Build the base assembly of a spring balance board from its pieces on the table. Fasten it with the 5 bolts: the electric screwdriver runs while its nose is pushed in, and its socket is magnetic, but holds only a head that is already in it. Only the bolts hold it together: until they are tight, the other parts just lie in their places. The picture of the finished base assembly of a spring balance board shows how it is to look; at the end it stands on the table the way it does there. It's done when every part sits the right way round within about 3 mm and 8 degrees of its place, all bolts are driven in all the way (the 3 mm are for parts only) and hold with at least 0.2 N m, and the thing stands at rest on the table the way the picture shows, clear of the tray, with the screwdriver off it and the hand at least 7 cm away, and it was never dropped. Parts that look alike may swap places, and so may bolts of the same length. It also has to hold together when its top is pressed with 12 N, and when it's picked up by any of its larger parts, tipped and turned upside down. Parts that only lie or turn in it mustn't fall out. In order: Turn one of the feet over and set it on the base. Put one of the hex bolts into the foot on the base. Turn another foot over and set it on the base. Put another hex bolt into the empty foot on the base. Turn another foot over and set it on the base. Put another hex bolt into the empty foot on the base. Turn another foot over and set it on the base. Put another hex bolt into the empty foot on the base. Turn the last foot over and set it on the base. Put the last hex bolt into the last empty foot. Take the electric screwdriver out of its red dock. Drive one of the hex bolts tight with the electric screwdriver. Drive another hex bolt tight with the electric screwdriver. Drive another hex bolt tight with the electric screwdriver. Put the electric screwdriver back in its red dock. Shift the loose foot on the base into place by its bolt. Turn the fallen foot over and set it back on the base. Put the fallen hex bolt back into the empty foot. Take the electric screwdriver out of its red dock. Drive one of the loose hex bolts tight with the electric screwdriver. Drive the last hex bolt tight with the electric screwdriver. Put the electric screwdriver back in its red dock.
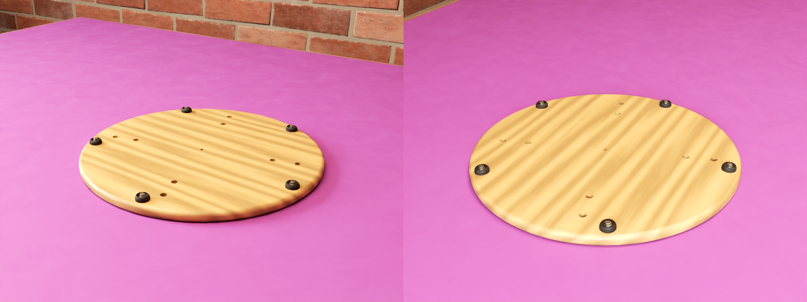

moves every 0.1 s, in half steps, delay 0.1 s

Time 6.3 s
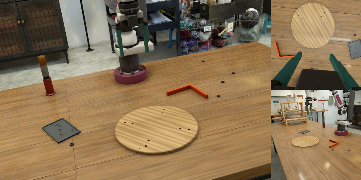C527 R491589502503600502404503473080

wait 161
R503498503
R509494510503500499462
R522500521510502497500
R536510533516502493500
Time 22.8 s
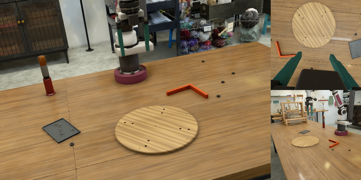C527 R492588503503600503404504474080

R548522548521502491500
R555532562526504493500
R561540571530504494500
R561544575532504495500
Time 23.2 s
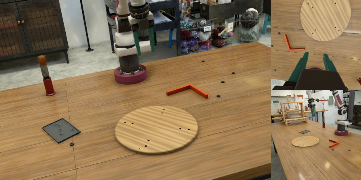C527 R504595516508597522403513478042

R562544579532504495500
R558542582531502497500
R556540584532502500500
R553540585532502501500
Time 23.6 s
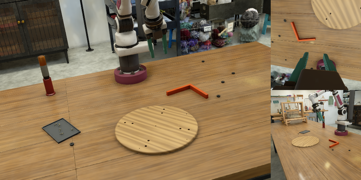C527 R515603531510591540403518483042

R548538587531500503500
R545536588530498505500
R545536588528498506500
R545538588526496506500
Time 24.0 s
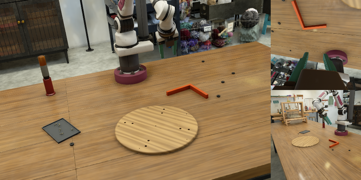C527 R526611549506581559403518486042

R548540587523494507500
R551544584521494508500
R554544583519496507500
R554542583517496506500
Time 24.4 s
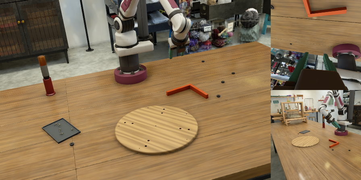C527 R536620568498570571402514484042

R556540582516496504500
R560540579512496502500
R560538579510498502500
R559538581510500502500
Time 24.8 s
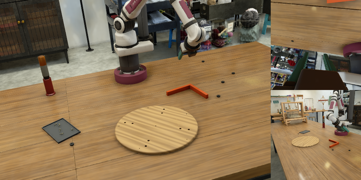C527 R548629585492563578402511481042

R558538582510502502500
R558538584508504501500
R557536586508504501500
R558532584509506504500
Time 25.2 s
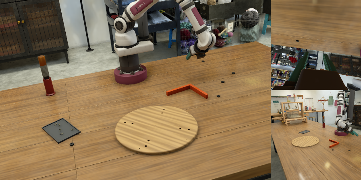C527 R562638605490556582402509482042

R555532585509508504500
R552534588509510504500
R545534588509510504500
R539530583509510504500
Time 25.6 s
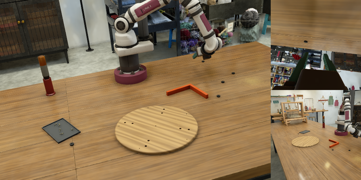C527 R572644622491551586401506486042

R533528571507510505500
R525528557505510504500
R517524539504508501500
R510520523502506501500
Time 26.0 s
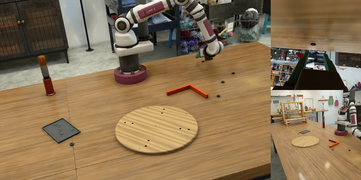C527 R577650636494546588400503492042

R505514510
hold
hold
R502500501
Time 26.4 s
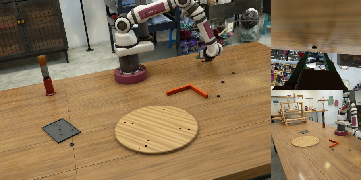C527 R578652638496546589400503494042

hold
R500500500
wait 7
R500500500502500501484
R503502499
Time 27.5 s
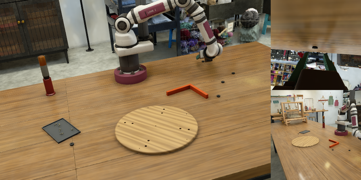C527 R578652638496545589400503494039

R503506497500500500500
R503510497
R503512497
R503510497
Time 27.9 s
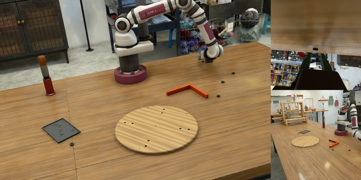C527 R579654637496545589400502494026

R503510497
R503508497
R503506499
R500504500
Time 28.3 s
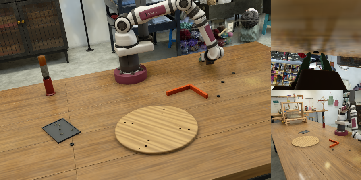C527 R580656637496545589400502494026

R500504500
R500504500
R500506500
R500506500
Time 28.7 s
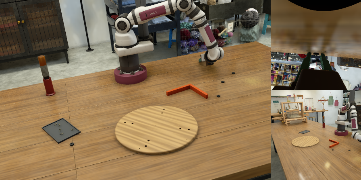C527 R580656637496545589400503494026

R500500500
hold
hold
hold
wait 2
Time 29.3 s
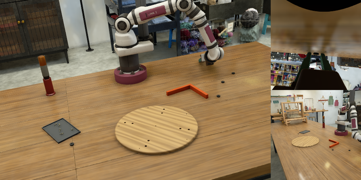C527 R580656637496545589400503494026

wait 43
R500500500500500500488
hold
hold
hold
R498498499
R498490495499502502500
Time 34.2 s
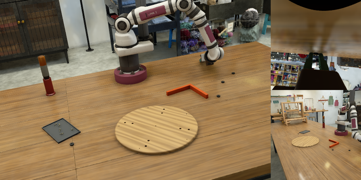C527 R580656637496545589400503494015

R496482483497504507500
R488478465494508517500
R480478445490514526500
R471480425487518534500
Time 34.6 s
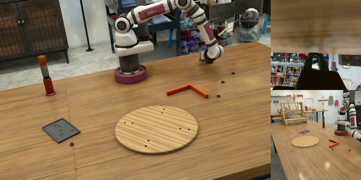C527 R578653631496548588400494499015

R465480414483520538500
R461480408478522541500
R457480406473524541500
R452480407472524540500
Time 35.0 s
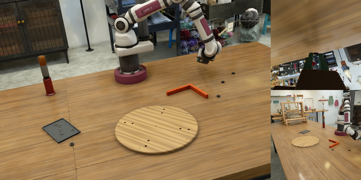C527 R572649615496556582405471515015

R448480407469522537500
R449482405466520534500
R450486401462520532500
R452488402459520529500
